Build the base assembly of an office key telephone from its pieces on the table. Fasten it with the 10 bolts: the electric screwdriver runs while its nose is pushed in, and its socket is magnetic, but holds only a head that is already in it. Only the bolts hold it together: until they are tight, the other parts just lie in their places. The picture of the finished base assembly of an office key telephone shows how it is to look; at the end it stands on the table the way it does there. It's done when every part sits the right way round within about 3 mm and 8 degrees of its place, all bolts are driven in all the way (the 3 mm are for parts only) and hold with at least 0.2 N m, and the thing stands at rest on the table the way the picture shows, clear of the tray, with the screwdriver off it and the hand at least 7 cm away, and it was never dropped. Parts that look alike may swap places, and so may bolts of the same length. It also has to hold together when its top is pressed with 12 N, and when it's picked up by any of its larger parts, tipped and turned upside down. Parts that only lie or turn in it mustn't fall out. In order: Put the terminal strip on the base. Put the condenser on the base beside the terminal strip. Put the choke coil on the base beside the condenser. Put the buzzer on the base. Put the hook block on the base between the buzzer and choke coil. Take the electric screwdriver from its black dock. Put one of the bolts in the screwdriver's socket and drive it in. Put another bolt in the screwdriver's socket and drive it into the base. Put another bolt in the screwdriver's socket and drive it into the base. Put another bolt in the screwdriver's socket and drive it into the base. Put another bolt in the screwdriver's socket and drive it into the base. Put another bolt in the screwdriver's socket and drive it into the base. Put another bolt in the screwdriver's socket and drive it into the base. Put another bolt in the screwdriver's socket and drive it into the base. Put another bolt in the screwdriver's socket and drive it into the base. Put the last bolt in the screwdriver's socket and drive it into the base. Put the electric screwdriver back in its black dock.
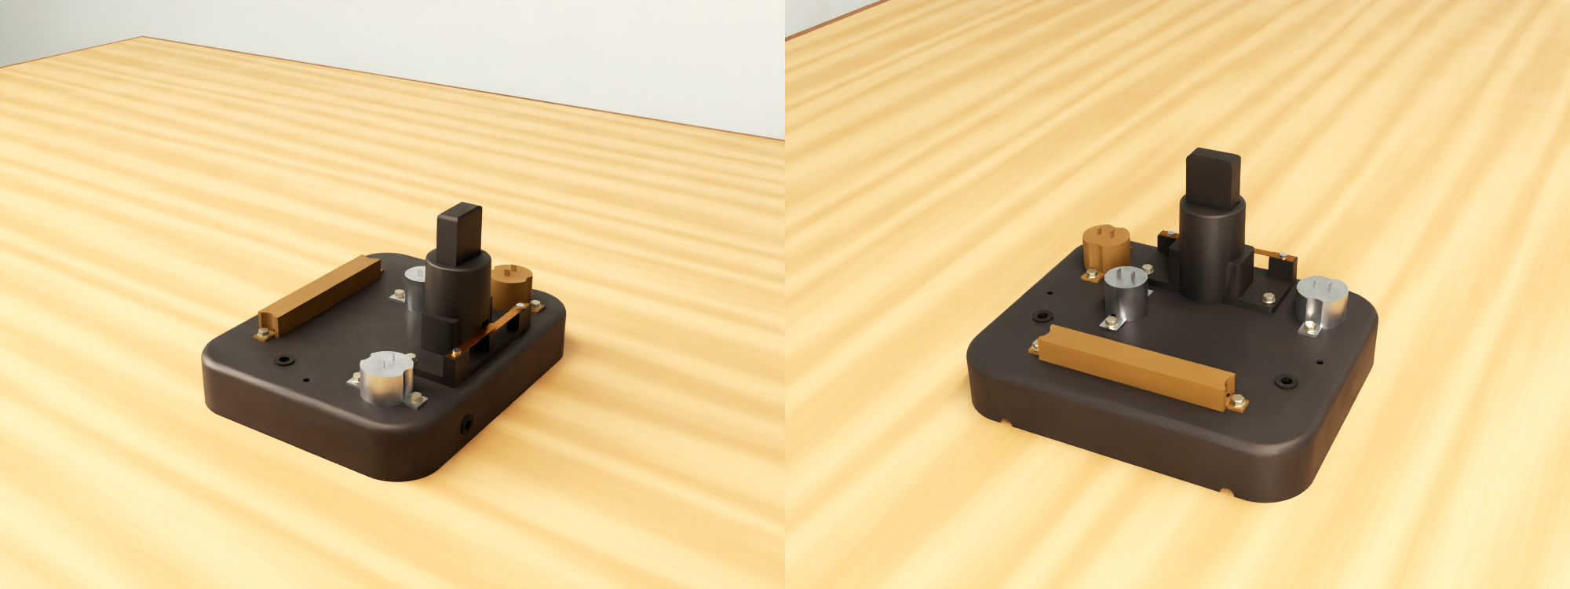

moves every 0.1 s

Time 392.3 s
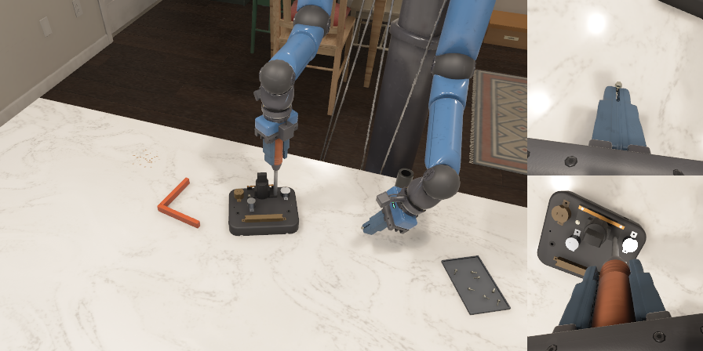C542 R510687473500600499579500562032e535632549 L564717440445582515499481598001e618639501

L448492513486519520500
L447493513484518520500
L448493514483517520500
R501503500 L450492514482516519500
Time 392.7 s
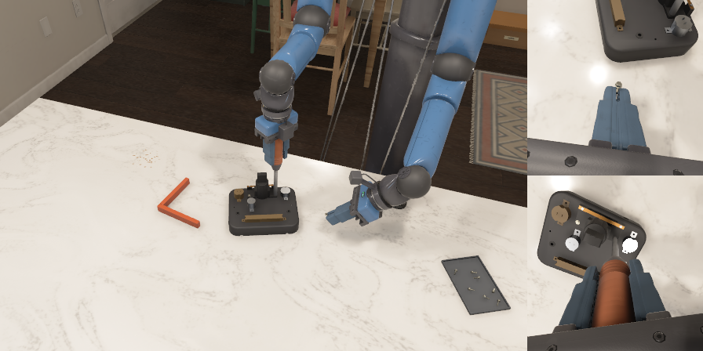C542 R510687473500600499579500562032e535632549 L541713446427567515528509596001e618639501

R501504500 L451493512481515519500
L451494511481514519500
R500503501 L457497509483511516500
L466501507487507512500
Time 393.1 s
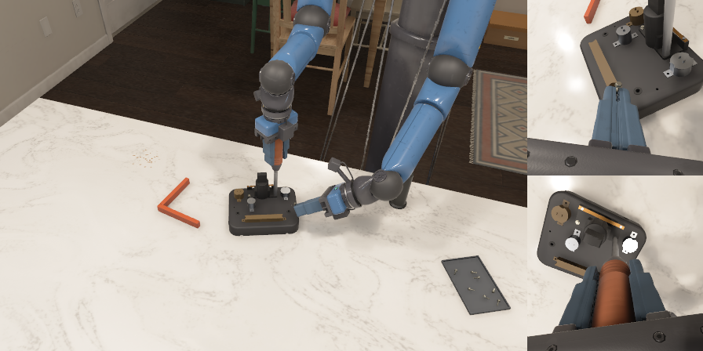C542 R510688473500600499579500562032e535632549 L522712451415551515539541583001e614639496

L478505505491504508500
L489509502495502504500
L496510500
L499510500
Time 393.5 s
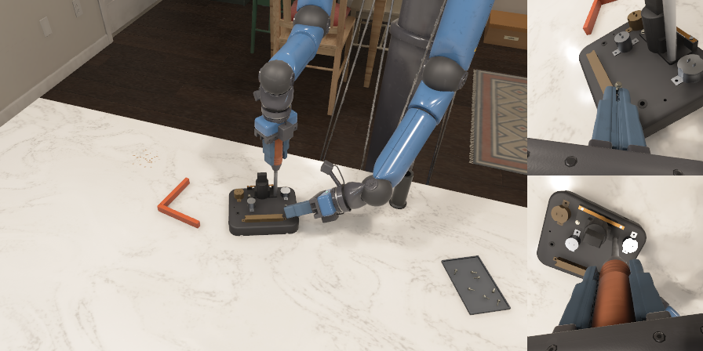C542 R510688473500600499579500562032e535632549 L517715452413547514538548579001e610638491

L500508501
R500503501 L500505501
L500503500
hold
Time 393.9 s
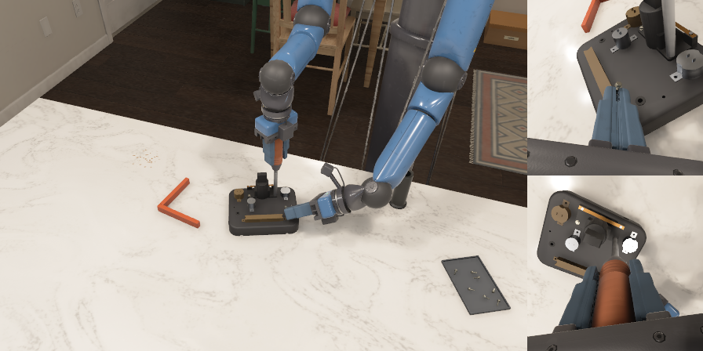C542 R510688473500600499579500562032e535632549 L517717452412546514538548579001e608638490

hold
hold
hold
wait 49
R500501500
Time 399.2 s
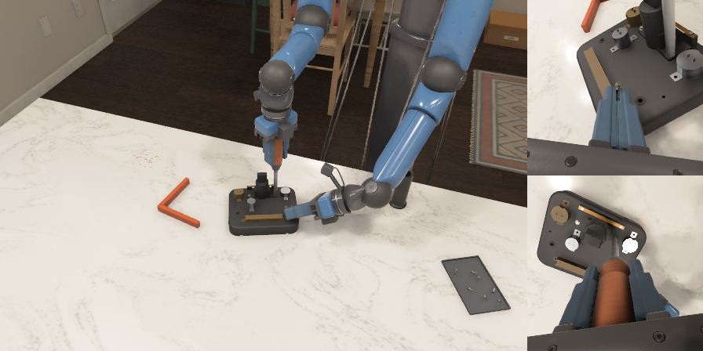C542 R510688473500600499579500562032e535632549 L517717452412546514538548579001e608638490

R500499500
R500496500
R500494500
R500490500
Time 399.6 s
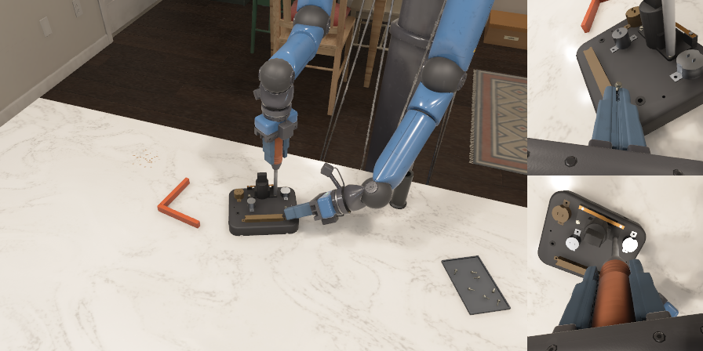C542 R510686473501600499579500562032e535632549 L517717452412546514538548579001e609638490

R500490500
R499493500 L500500500
R499497499 L500497499
L500490497500499500500
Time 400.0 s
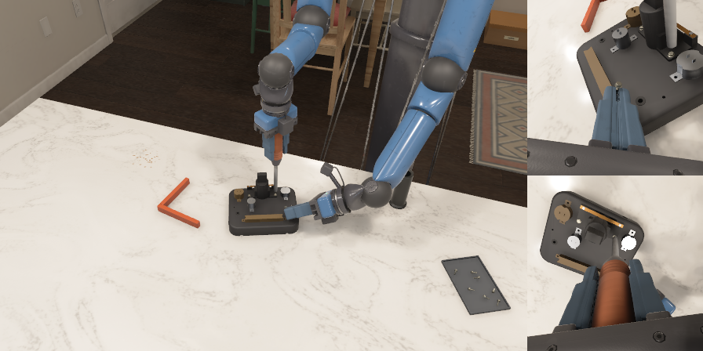C542 R510684473501600499579500562032e535632549 L517716452413547514538548579001e609638491

L501484493499496501500
R501496500 L502484487497491502500
R501492499499500500500 L502485479496485504500
R502488494494500500500 L502486473496481507500
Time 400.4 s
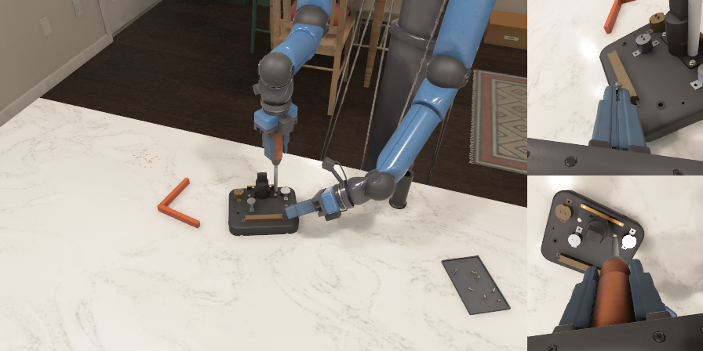C542 R510682472501600499579500562032e535632548 L517710446410544501526552581001e613639496

R504485489489500499500 L503487469495479509500
R507483483483500498500 L504489469494480510500
R509482476477500497500 L505490472495482511500
R510482474474500496500 L505492478497486509500
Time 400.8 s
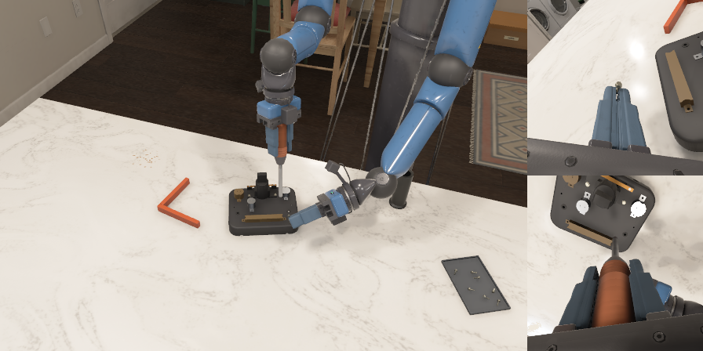C542 R512676466503598479579511561032e537634554 L518705435409532475498558581001e615639497

R510482473474500496500 L504494485498490506500
R508485476477500497500 L502496492498495504500
R506490481482500498500
R504495486489500499500
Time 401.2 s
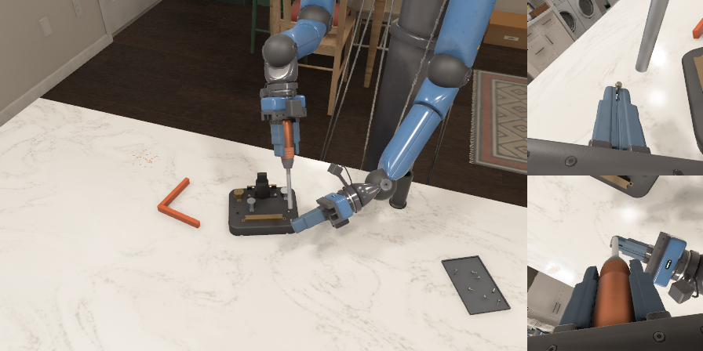C542 R516670455507582444580529553032e539636561 L520703429410523463483560578001e614639497

R502499491495500499500
R501501496
R500500499499500500500
hold
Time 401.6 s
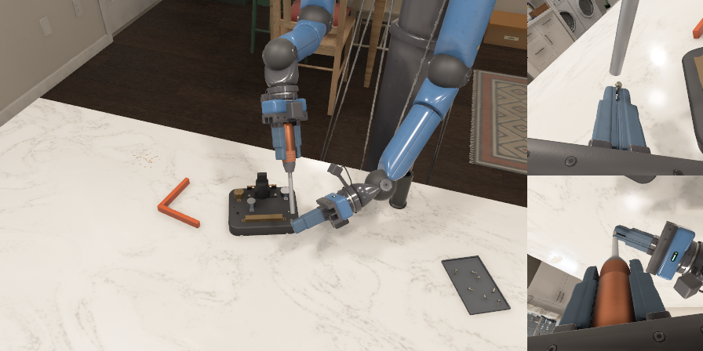C542 R517670452508580440580531551032e539636561 L520703429410523463483560578001e614639497

hold
hold
hold
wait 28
R500500500
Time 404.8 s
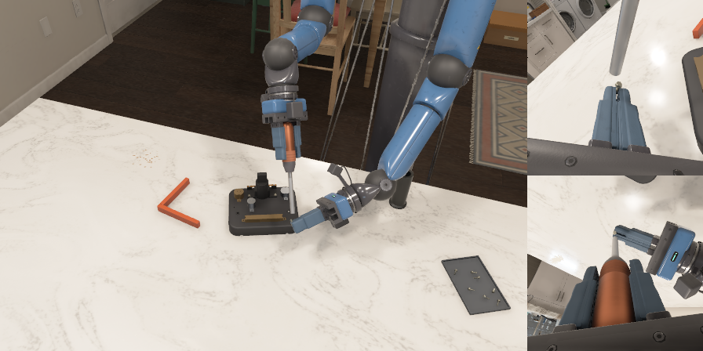C542 R517670452508580440580531551032e539636561 L520703429410523463483560578001e614639497

R499503500
R499506499
R499507499
R499505499 L501499500
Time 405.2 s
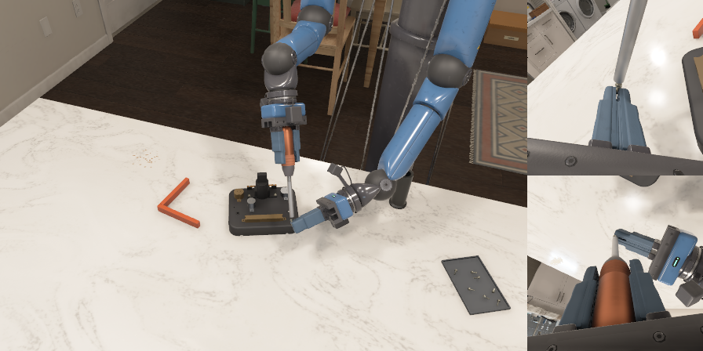C542 R516673452508580440580531551032e539636561 L520703429410523463483560578001e614639497

R499503499
R500501499
R501500499
R502500499
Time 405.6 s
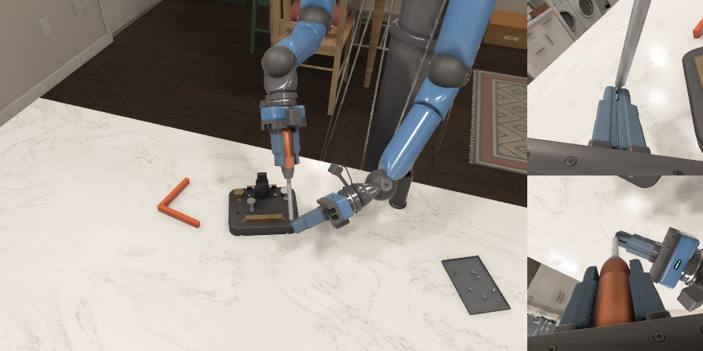C542 R516674451508580440580531551032e539636561 L520703429410523463483560578001e614639497

R502500499
L499499501500500500500
R500501500
R499501500
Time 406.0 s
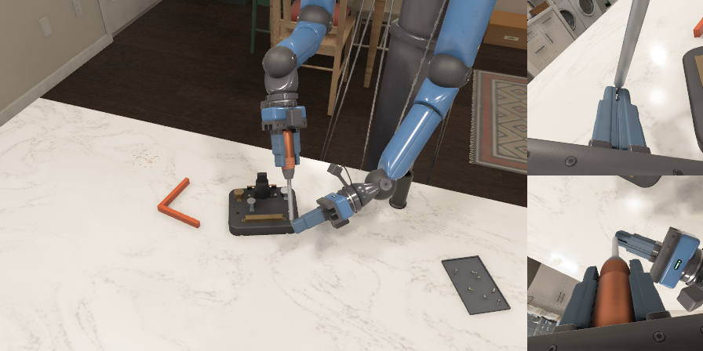C542 R516674451507580440580531551032e539636561 L520703429410524462483560578001e614639497

R498500499 L500498501
hold
R501499499
hold
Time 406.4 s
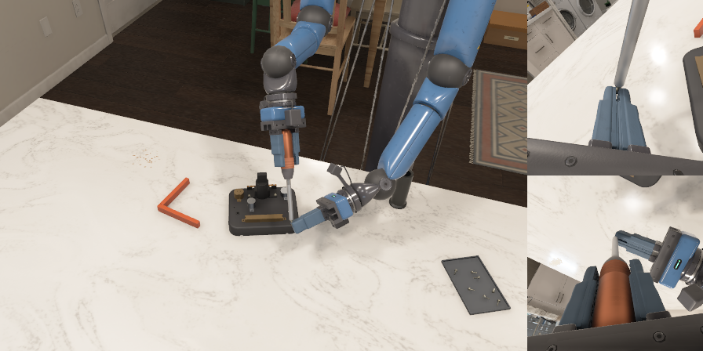C542 R516674451508580440580531552032e539636560 L520703429410524462483560578001e614639497

R502501500
R501501501
hold
hold
hold
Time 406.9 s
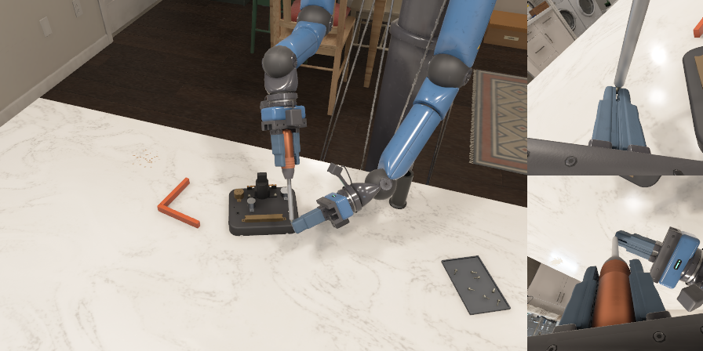C542 R516674451508580440580531551032e539636561 L520703429410524463483560578001e614639497

hold
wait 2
R501500500500501499500
R501501500500506495500
R501501499501512490500
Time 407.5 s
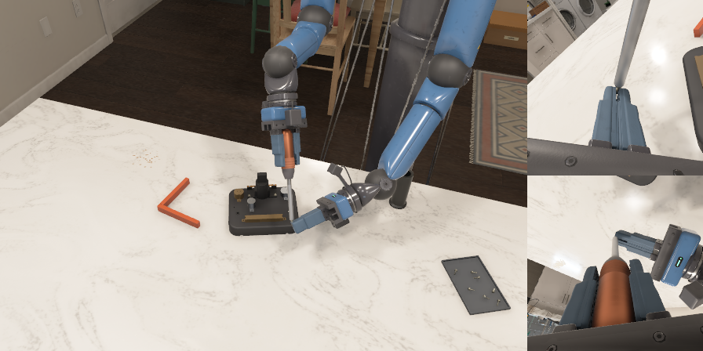C542 R516674451508579440585527546032e539636561 L520703429410524462483560578001e614639497

R500501499502516488500
R500500499502517488500
R500501499501517488500
R500501500501517487500
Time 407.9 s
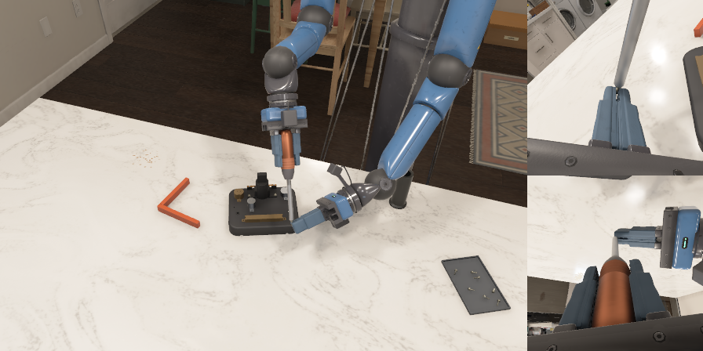C542 R516674451508580440597509524032e539636561 L520703429410524462483560578001e614639497

R500501500501517487500
R501500500502516488500
R501500499502516488500
R501500499501517487500
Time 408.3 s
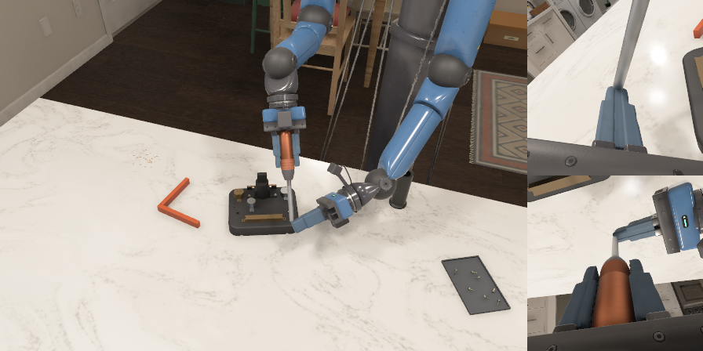C542 R516674450508579440599490499032e539636561 L520703429410524463483560578000e614639497

R500499501502517487500
R501499501502516488500
R501499501502516488500
R501499501502516488500
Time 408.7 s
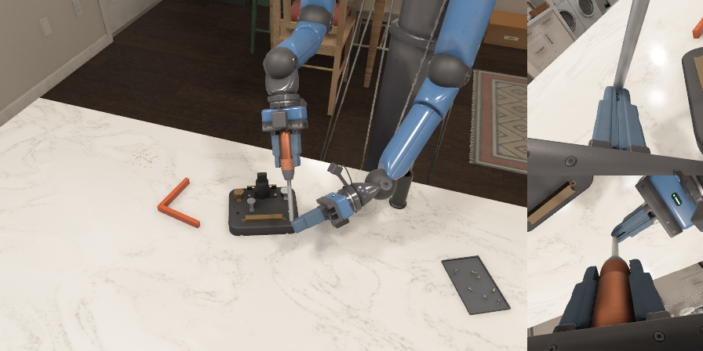C542 R517674451507580440592472474031e539636561 L520703429410523463483560578000e614639497

R500499501502516487500
R500499500501515488500
R501499500501510492500
R501500500
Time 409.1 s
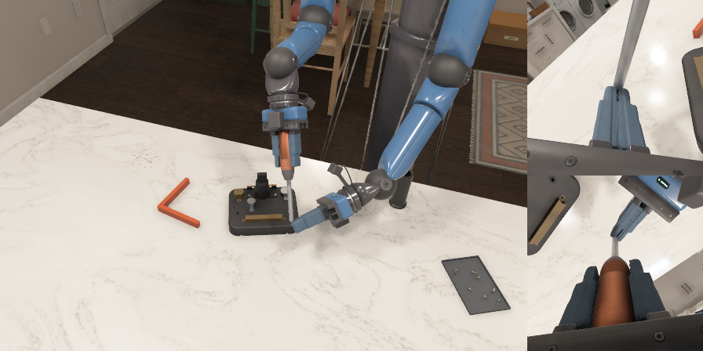C542 R517674451507580440581460457032e539636561 L520703429410523463483560578001e614639497

R501500500
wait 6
L500500500500500500514
L500500500500500500508
hold
hold
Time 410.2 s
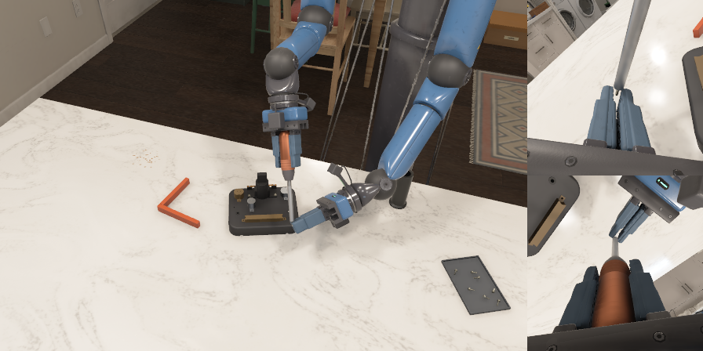C542 R517675451507580440581460457032e539636561 L520703429410523463483560578009e614639497

hold
hold
hold
hold
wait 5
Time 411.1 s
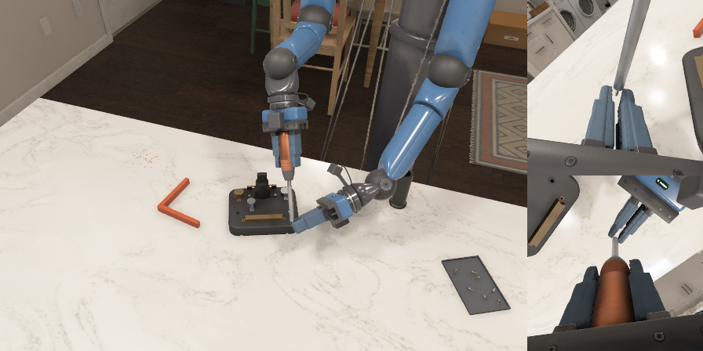C542 R517675450508580440581460457032e539636560 L520703429410523463483560578009e614639497

hold
hold
hold
hold
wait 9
